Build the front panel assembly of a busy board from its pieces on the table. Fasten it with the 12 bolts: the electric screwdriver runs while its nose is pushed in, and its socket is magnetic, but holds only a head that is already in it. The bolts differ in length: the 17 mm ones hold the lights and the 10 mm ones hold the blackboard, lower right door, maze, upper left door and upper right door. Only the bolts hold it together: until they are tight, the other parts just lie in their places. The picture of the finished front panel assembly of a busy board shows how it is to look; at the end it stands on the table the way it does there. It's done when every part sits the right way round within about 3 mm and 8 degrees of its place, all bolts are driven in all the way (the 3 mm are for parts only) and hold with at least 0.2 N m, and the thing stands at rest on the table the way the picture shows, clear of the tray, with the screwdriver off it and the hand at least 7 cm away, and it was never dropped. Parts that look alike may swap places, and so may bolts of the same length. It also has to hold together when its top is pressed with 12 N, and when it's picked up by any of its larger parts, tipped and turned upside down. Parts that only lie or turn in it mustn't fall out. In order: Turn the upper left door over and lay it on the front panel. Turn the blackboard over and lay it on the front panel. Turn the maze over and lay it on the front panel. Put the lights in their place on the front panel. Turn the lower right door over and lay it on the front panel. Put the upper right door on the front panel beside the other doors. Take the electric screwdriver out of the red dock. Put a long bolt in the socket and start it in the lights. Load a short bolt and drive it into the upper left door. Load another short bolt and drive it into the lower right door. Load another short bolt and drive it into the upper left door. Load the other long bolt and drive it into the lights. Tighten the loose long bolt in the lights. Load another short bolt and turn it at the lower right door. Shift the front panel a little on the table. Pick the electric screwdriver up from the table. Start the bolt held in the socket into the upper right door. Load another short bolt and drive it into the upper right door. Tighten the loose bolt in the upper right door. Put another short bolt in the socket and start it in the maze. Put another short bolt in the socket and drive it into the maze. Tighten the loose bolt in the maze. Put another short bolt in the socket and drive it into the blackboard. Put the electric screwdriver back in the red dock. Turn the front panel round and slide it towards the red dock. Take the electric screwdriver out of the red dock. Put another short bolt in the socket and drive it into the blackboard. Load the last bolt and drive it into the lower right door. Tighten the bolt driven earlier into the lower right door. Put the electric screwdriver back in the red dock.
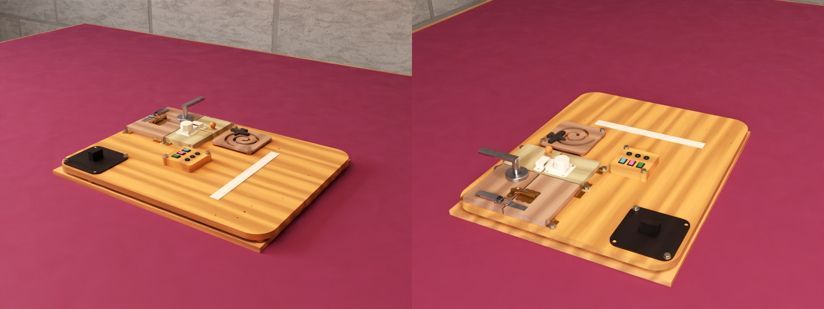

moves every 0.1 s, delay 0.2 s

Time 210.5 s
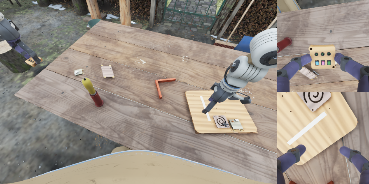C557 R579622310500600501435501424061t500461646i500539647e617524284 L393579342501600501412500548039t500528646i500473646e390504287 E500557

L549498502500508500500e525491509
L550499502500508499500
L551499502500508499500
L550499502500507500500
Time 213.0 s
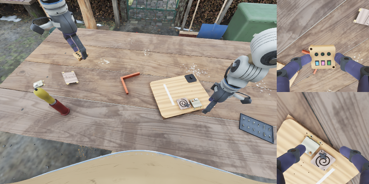C557 R578622310500600501435500424061t500461646i500539647e615524284 L440576346499600501428499569039t500528646i500473646e415498295 E500557

B500476464
B499466450
B498461441
B499461441
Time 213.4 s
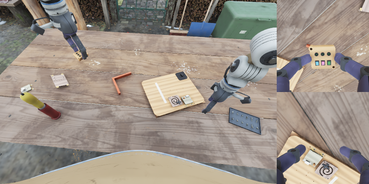C557 R580622310501600501435501424061t500461646i500539647e620524284 L441577346501600500428500569039t500528646i500473646e419499295 E500557

B499466448
B499474461
B500486480
B501492488
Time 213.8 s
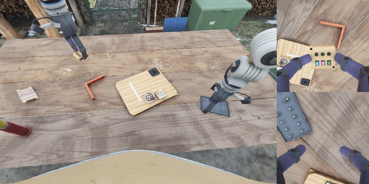C557 R578622310500600501435500424061t500461646i500539647e616524284 L440576345499600500428499569039t500528646i500473646e416498295 E500557

B503486478
B506475462
B508467449
B509462441
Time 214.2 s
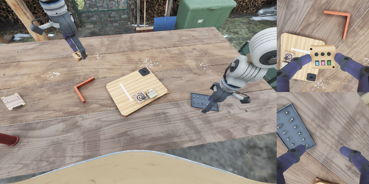C557 R579621310501600501435501424061t500461646i500539647e619524285 L440577346501600501428500569039t500528646i500473646e419499295 E500557

B508463443
B507468451
B506476463
B503487481
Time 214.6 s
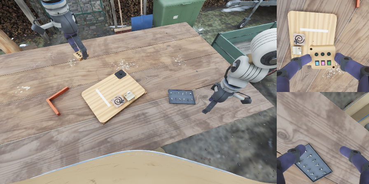C557 R578623310500600500435500424061t500461646i500539647e616524283 L440576345499600500428499569039t500528645i500473646e416498294 E500557

hold
hold
hold
hold
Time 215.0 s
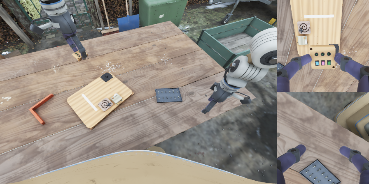C557 R578622310500600501435501424061t500461646i500539647e616524284 L440576345500600500428499569039t500528645i500473646e415498295 E500557

hold
hold
Lt500488497
hold
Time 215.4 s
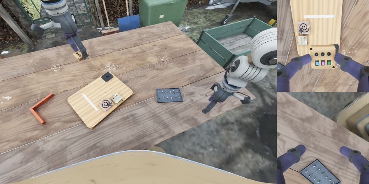C557 R579622310500600501435501424061t500461646i500539647e617524284 L441576346500600501428499569039t500528645i500473646e417499295 E500557

hold
hold
hold
L499502498
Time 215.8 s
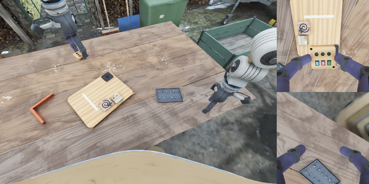C557 R579622310500600501435501424061t500461646i500539647e617524284 L441576346500600501428499569039t500528646i500473646e417499295 E500557

L499509498
L499521498
L499533497
L499542497
L499547498
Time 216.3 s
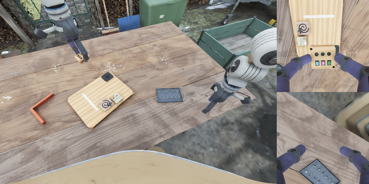C557 R579622310500600501435501424061t500461646i500539647e617524284 L440581346500600500428499569039t500528646i500473646e415501296 E500557

L499548498
L500550498501501500500
L501548498
L500546498
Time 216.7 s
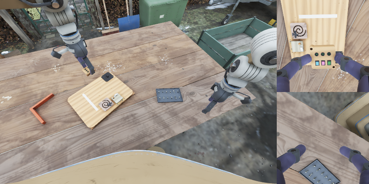C557 R579622310500600501435501424061t500461646i500539647e617524284 L440601345499600500428500569039t500528646i500473646e413513301 E500557

L500540498
L500528498
L499516498
hold
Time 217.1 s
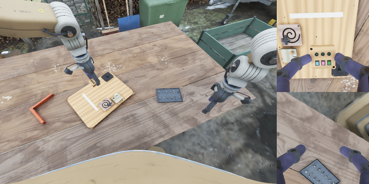C557 R579622310500600501435501424061t500461646i500539647e617524284 L441619345499600500428499570039t500528646i500473646e413525304 E500557

L499500499
hold
hold
hold
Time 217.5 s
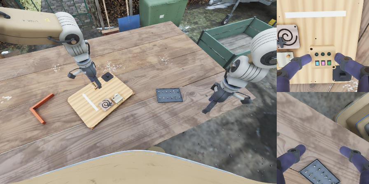C557 R579622310500600501435501424061t500461646i500539647e617524284 L441626345499600501428499570039t500528646i500473646e414528304 E500557

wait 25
L499501499
L499504498
L500510498500501500500
L500516499
L499520499499501499500
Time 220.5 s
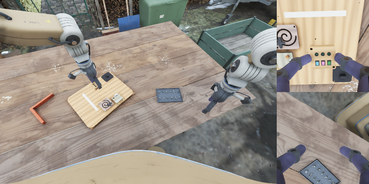C557 R579622310500600501435501424061t500461646i500539647e617524284 L441627345499600501428499570039t500528646i500473646e414529305 E500557

L499521499
L500519499e506521501
L500516499501501500500
L499512499
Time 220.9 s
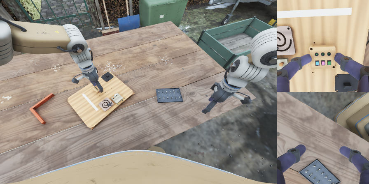C557 R579622310500600501435501424061t500461646i500539647e617524284 L441636345500600499429500571039t500528646i500473646e416535305 E500557

L499506499
L500502498
L500500499
hold
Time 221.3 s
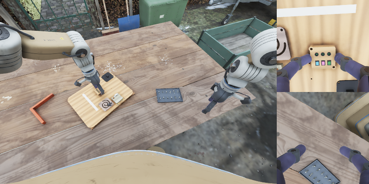C557 R579622310500600501435501424061t500461646i500539647e617524284 L441641345500600500430500571039t500528646i500473646e417541305 E500557

hold
hold
hold
hold
hold
hold
L499499498
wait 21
L499500498
L499501498
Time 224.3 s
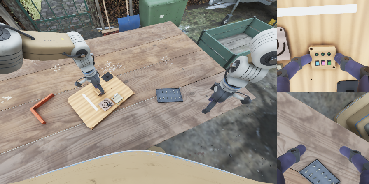C557 R579622310500600501435501424061t500461646i500539647e617524284 L441642345500600500430500571039t500528646i500473646e417541305 E500557

L499501499
L500501499
L500501499
L499501498
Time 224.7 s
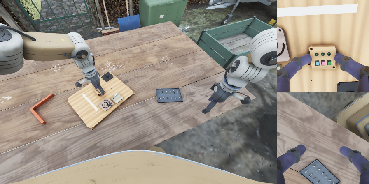C557 R579622310500600501435501424061t500461646i500539647e617524284 L441643345500600500430500571039t500528646i500473646e417542305 E500557

L499500498
Li500519494
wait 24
Lt500493498i500511497
Lt500499500i500501500
Lt500501500i500499500
hold
Lt500502500i500499500
Lt500504500i500497500
Lt500507500i500493500
Lt500507500i500492500
